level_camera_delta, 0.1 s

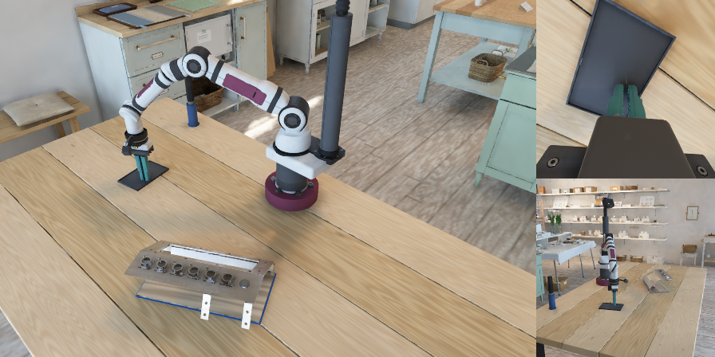R -416 835 1157, 0 100 -1, 98 0 -22, 6. Camera 850, 0 59 81, 100 0 0

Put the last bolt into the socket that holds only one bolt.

R501495498500500500499
